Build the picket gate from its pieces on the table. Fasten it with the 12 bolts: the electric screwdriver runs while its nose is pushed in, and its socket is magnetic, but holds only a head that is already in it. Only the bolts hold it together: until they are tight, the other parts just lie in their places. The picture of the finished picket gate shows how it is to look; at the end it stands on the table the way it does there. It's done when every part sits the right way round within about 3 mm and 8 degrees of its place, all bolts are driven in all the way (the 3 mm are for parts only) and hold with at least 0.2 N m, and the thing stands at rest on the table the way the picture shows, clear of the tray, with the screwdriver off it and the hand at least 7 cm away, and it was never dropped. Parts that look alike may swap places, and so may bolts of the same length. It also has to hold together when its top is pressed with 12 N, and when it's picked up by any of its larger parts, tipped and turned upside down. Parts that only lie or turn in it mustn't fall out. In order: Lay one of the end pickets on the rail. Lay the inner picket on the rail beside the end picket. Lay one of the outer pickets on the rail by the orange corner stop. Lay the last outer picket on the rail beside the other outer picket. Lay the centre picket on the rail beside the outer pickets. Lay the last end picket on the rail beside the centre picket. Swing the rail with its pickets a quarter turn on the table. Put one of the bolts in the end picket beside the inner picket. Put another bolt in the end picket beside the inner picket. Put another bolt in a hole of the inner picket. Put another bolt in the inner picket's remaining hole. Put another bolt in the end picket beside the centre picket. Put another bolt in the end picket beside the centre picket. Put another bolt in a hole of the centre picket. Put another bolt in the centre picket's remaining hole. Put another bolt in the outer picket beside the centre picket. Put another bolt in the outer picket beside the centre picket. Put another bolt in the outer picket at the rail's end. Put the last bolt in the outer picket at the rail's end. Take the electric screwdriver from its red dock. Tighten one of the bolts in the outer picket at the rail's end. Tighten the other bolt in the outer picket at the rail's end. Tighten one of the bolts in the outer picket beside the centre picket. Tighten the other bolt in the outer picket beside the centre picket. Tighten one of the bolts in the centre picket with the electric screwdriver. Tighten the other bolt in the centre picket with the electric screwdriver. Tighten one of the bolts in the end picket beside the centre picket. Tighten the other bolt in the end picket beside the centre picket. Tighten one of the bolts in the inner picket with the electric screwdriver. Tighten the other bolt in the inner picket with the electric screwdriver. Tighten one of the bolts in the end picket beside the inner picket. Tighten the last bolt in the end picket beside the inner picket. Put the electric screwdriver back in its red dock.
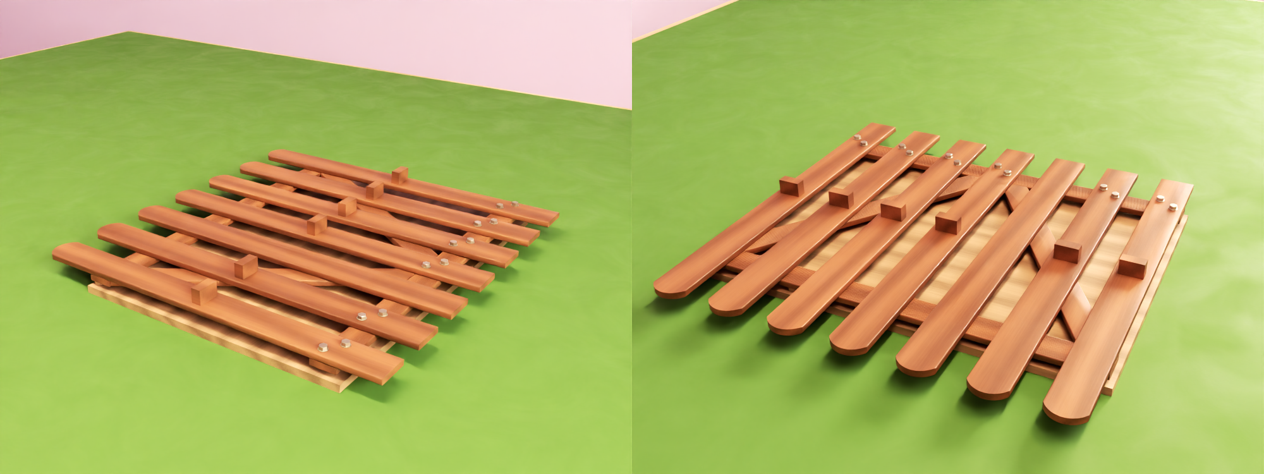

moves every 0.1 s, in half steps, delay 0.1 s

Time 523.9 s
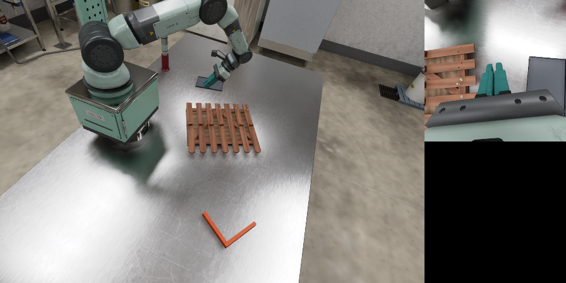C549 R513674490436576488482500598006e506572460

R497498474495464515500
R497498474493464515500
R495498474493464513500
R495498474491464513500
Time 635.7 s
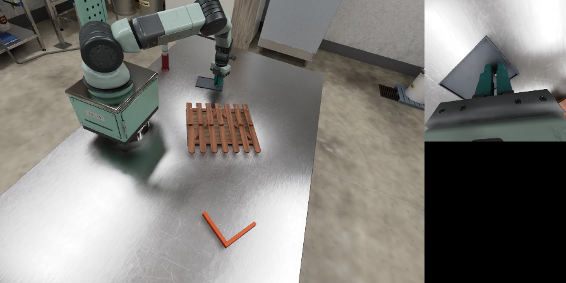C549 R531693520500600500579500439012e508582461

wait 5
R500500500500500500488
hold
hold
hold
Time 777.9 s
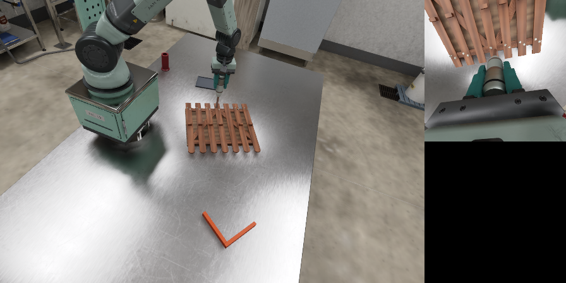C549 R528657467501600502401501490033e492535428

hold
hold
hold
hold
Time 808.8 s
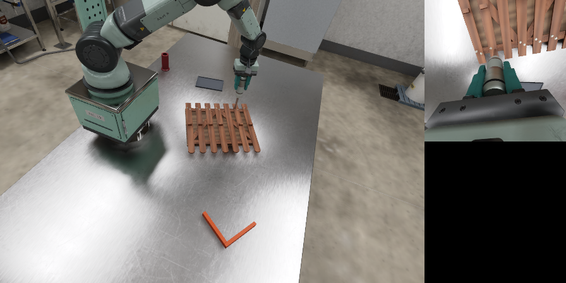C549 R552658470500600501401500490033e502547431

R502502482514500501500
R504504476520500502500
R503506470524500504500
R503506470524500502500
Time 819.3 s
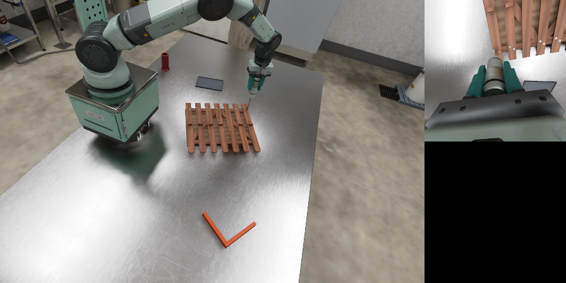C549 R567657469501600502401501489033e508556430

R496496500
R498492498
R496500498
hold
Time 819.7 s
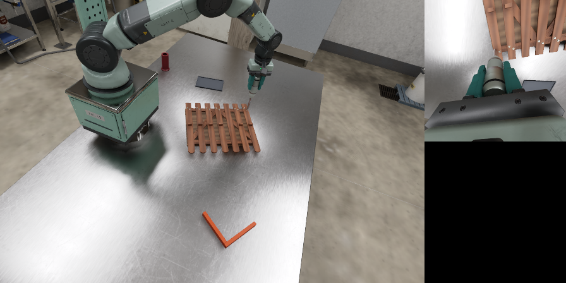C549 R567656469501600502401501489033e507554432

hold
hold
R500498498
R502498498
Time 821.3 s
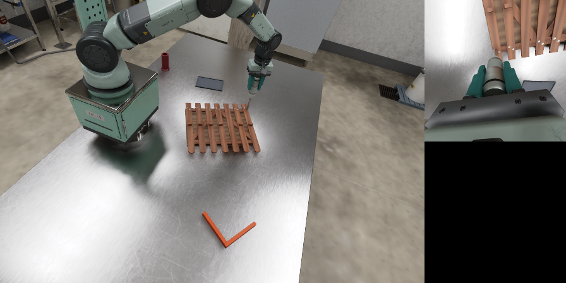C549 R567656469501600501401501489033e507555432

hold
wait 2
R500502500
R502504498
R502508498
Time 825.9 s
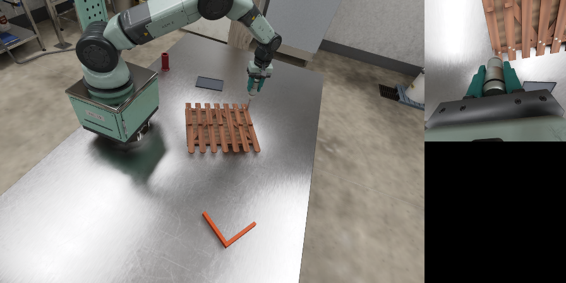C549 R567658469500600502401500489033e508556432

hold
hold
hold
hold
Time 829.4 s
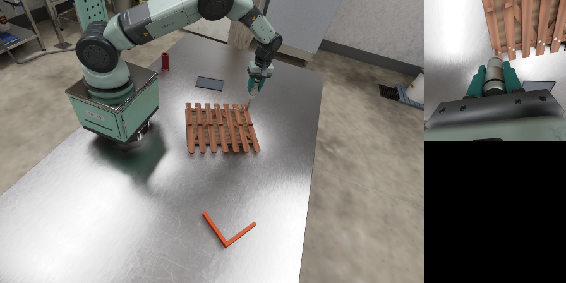C549 R567657468499600504401500489033e508556431

R505506473522500500500
R505508469526502501500
R503508470524502502500
R503508470524500502500
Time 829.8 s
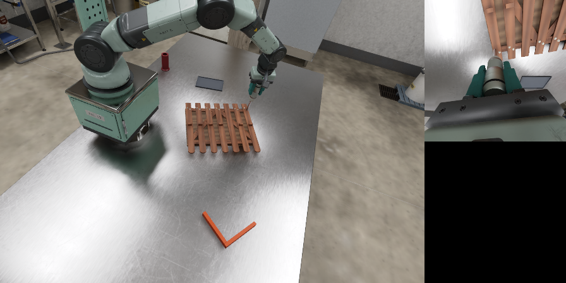C549 R568658463497598521401500490033e509557419

R503510470524500502500
R503510470522500502500
R503510472520502502500
R504510478516502502500
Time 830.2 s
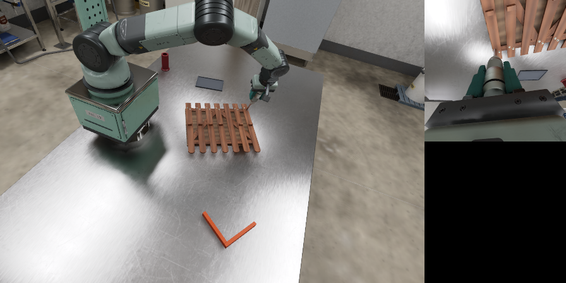C549 R568659457496592539401500489033e509562404

R502506484512500501500
R501502492
R502496496
R500490498
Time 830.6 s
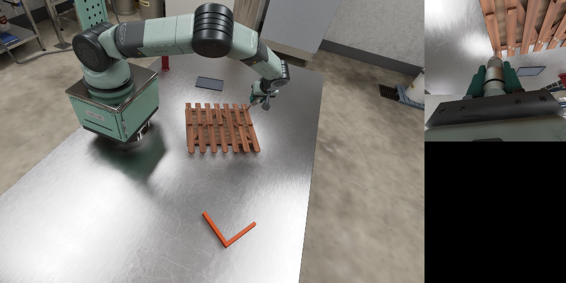C549 R569660454495589546401500489033e509566396

R500486498
R498486502498500500500
R499486508494500501500
R496482519488500497500
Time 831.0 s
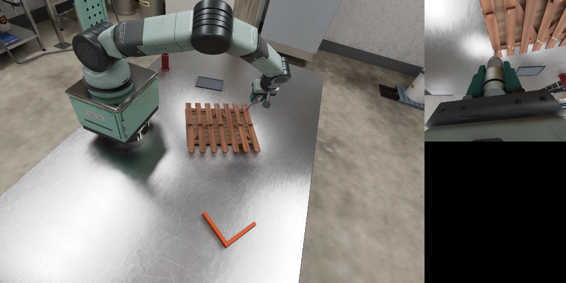C549 R569658454495589544401500490033e508564397

R493478527480500496500
R488476539472500497500
R486476546468500497500
R487478548466500497500
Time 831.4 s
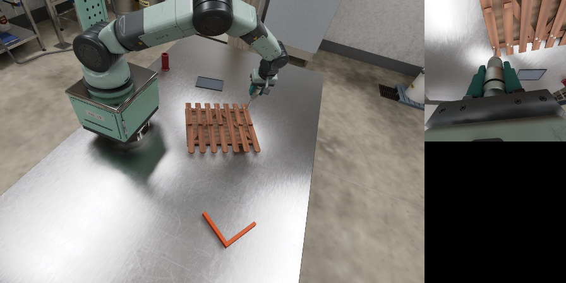C549 R567654461497596529401500490033e507557408

R488482543468500497500
R490486537472500497500
R493488531478500496500
R496492524484500498500
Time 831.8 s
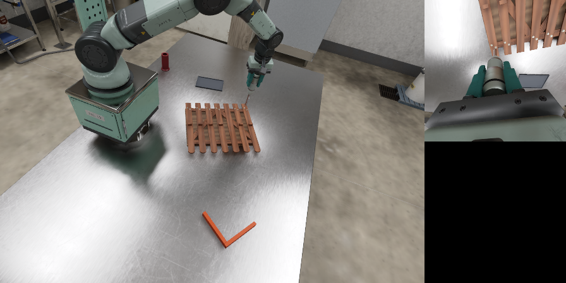C549 R564651469499600507401500490033e505551426

R497498514490500499500
hold
hold
R500498500
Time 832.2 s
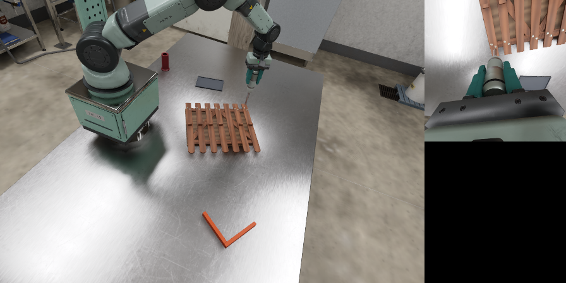C549 R564650472500600501401501490033e504551433

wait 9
R497504494
R495510490
R497514490
R498516498
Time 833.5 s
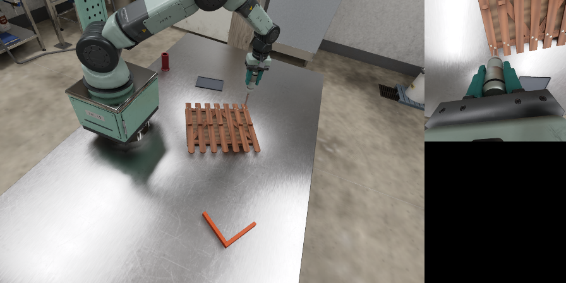C549 R563652471500600501401500490033e504551433

R500518500
R500518500
R502510500
R500504502
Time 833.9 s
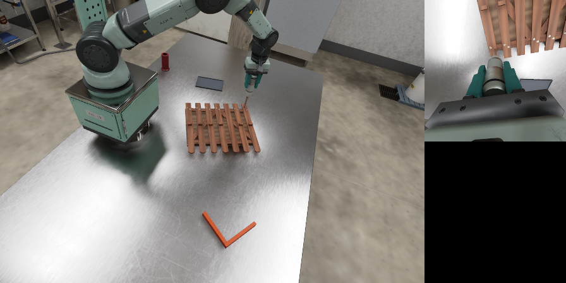C549 R563656471500600501401500490033e505553433

R500504500
R502502500
R502500500
R502500502
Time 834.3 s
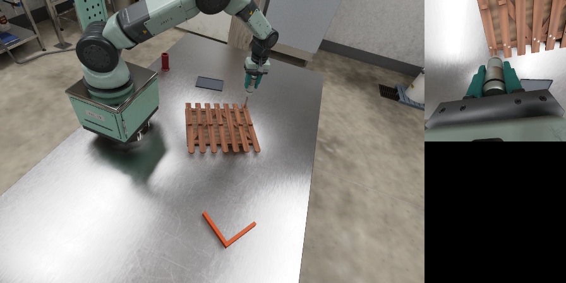C549 R564655471500600501401500490033e506553433

hold
hold
hold
R500498500
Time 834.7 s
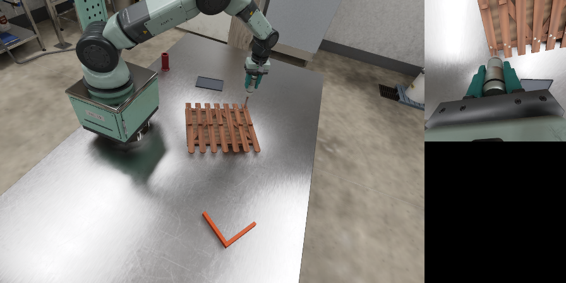C549 R564656471500600501401500490033e506553433

hold
R500498500
R500498500
hold
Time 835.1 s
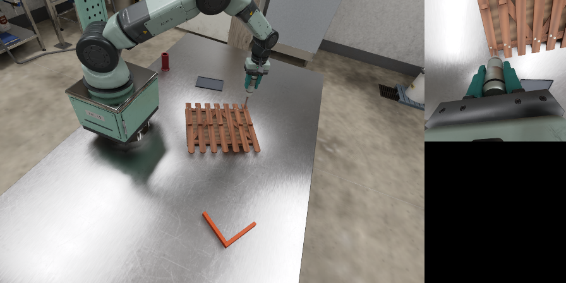C549 R564656471500600501401500490033e506553433

hold
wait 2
R500498500
R500504500
R500510500
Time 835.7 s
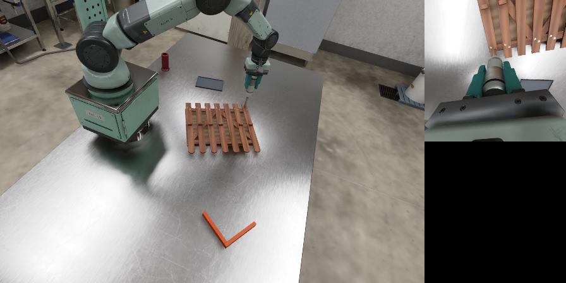C549 R564656471500600501401500490033e506553433

R500514500
R498512498
hold
R498510498
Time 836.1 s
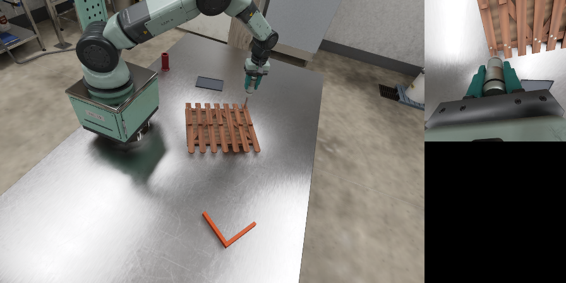C549 R564657471500600501401500490033e506554433

hold
hold
R498510500
R498512500
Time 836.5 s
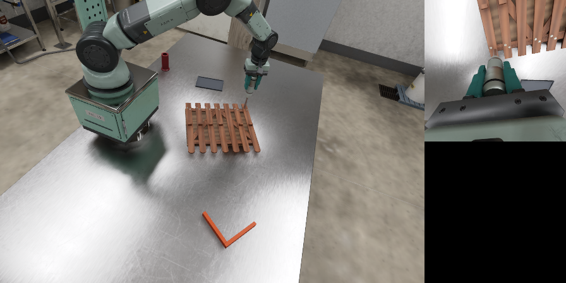C549 R564657471500600501401500490033e506554433

hold
hold
hold
hold
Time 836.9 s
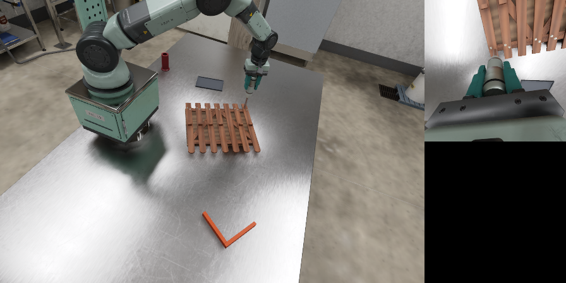C549 R564657471500600501401500490033e506554433

R498512498
hold
hold
hold
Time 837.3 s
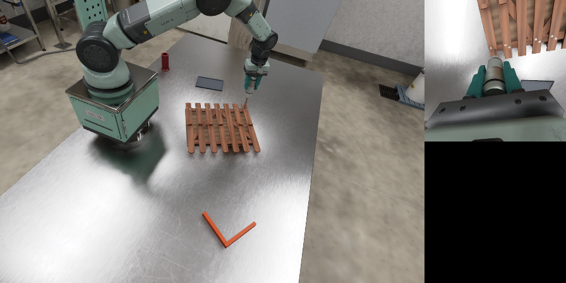C549 R564657471500600501401500490033e506554433

hold
hold
hold
R498512500
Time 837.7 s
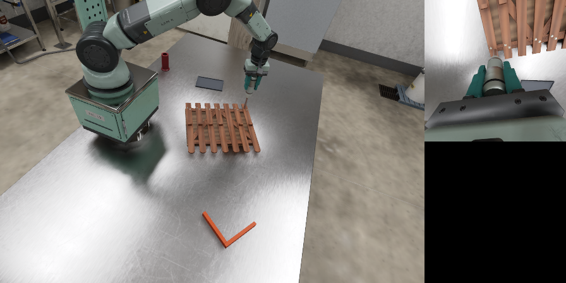C549 R564658471500600501401500490033e506554433

hold
hold
hold
hold
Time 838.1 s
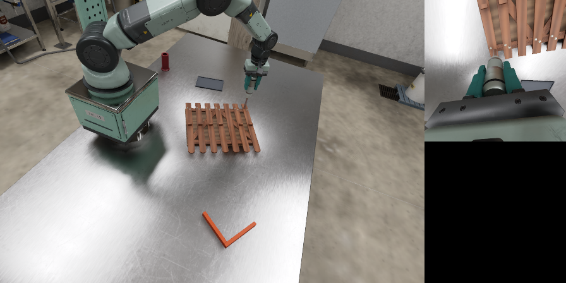C549 R564658471500600501401500490033e506554433

R498512498
hold
hold
hold
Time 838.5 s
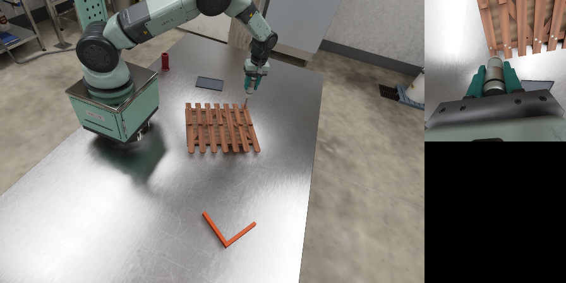C549 R564658471500600501401500490033e506554433

hold
hold
hold
hold
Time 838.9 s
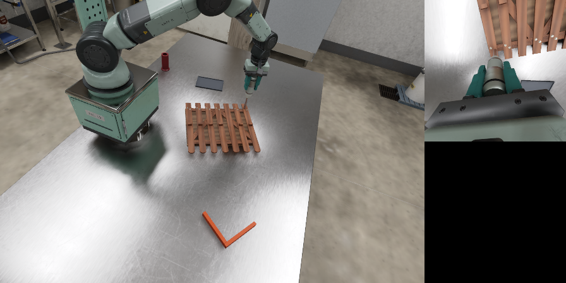C549 R564658471500600501401500490033e506554433

hold
R498512498
hold
hold
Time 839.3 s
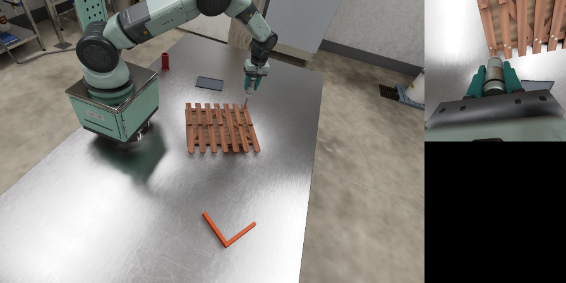C549 R564658471500600501401500490033e506554433

hold
hold
hold
hold
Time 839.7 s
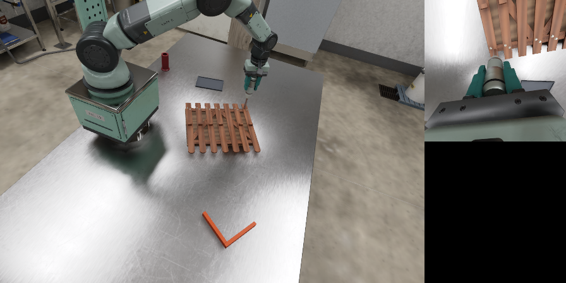C549 R564658471500600501401501490033e506554433

hold
R498512500
hold
hold
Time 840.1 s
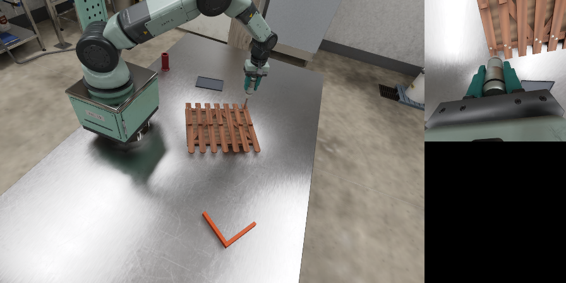C549 R564658471500600501401501490033e506554433

R498512498
hold
hold
R498510498
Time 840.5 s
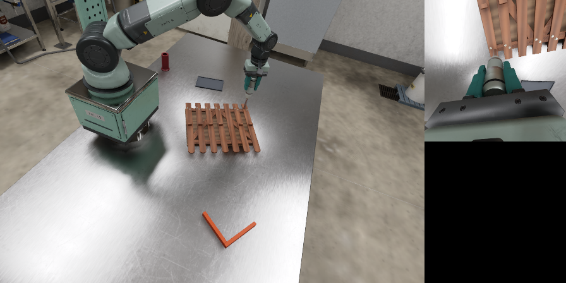C549 R564658471500600501401500489033e506554433

hold
hold
hold
hold
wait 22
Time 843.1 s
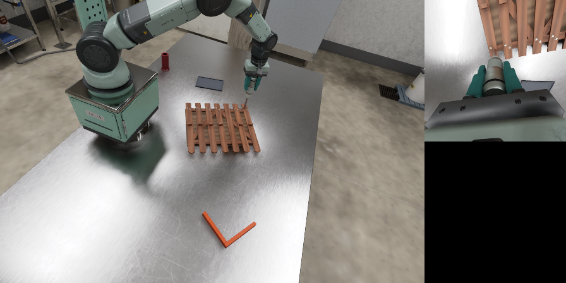C549 R564658471500600501401500490033e506554433

hold
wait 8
R500504498
R500500496502500500500
R501500490506500501500
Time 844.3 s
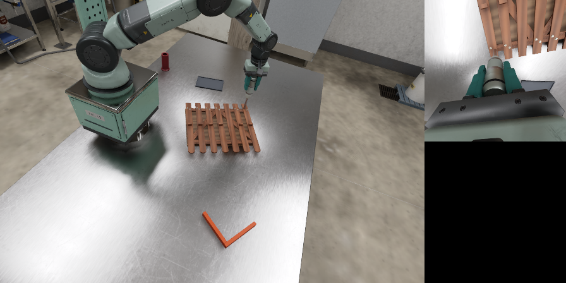C549 R564658471500600501401500490033e506554433

R500504484512500501500
R502506478518500502500
R501508472522500502500
R501510470526500503500
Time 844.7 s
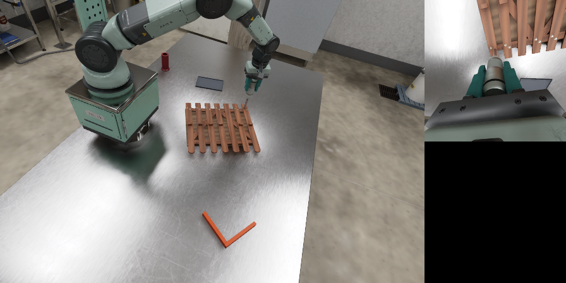C549 R564657468499600510401500489033e507554426

R503510468526500503500
R503510470524500504500
R503510470522502502500
R501510472522500502500
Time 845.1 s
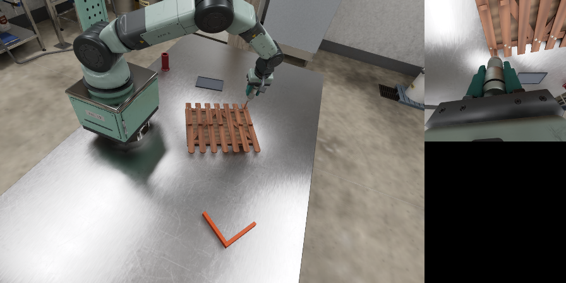C549 R565658462497595530401500489033e508557410

R501512474520500502500
R502510480514500501500
R501506486508502501500
R499500494
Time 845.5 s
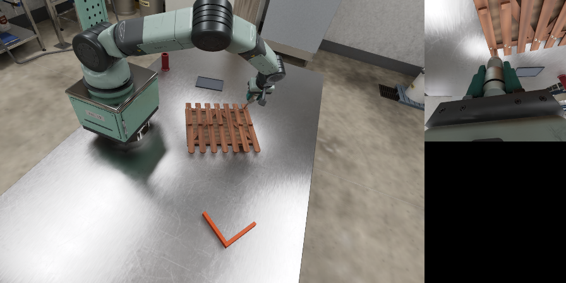C549 R565660457495589545401500489033e508563397

R500494498500500500500
R500490500
R500486498500500500500
R494482503
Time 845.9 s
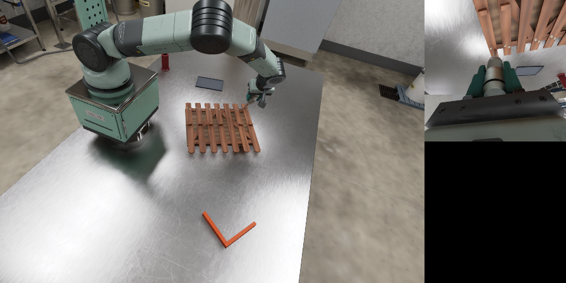C549 R565660456495589546401500490033e508564396

R483480514498500500500
R467476529496500500500
R448470545494500499500
R433468557492500499500
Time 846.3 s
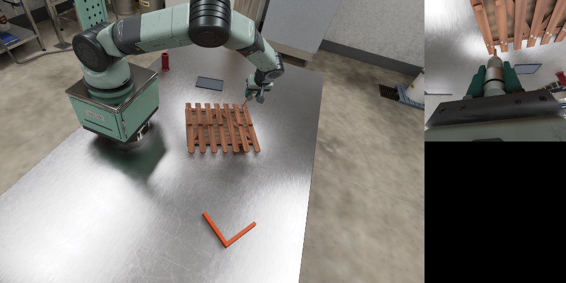C549 R562656459495589544401500490033e506559398

R426468562492500499500
R420468566490498501500
R420468564490498501500
R420470566490500499500
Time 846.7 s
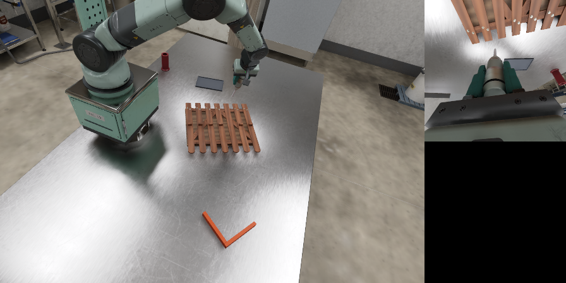C549 R547650472496592539401500490033e500545407

R420472566492500499500
R418472566492500499500
R420474564490500501500
R420474566490500501500
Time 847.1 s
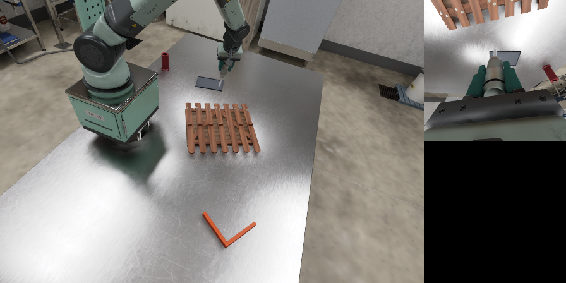C549 R530644485497595532401500490033e492534421

R420474564490500499500
R420476564490500499500
R418478566490498499500
R416480569492498499500
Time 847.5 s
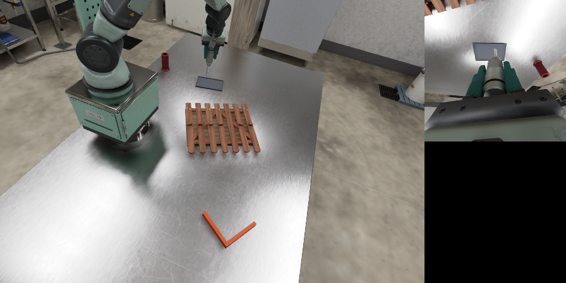C549 R513639499498597525401500490033e482526434

R418480568492500499500
R419482570490500499500
R422484568490500499500
R426486566492500499500
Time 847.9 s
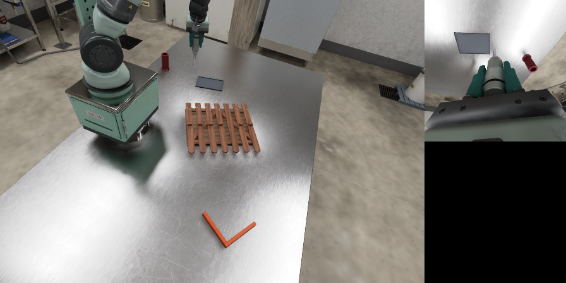C549 R495635514498598518401500489033e472523447

R426486566492500499500
R424488566490500499500
R422492568490500499500
R420492568492500499500
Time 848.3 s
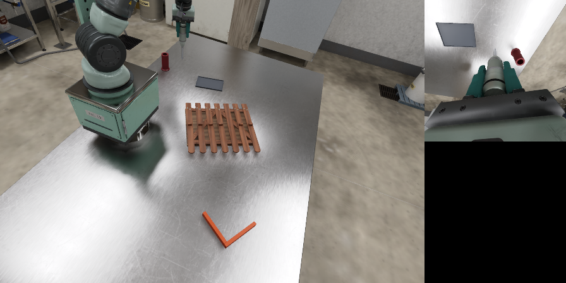C549 R479632528499599511401500490033e465524459

R421492570492500499500
R428494561492500501500
R441498550494500501500
R452502541496500500500
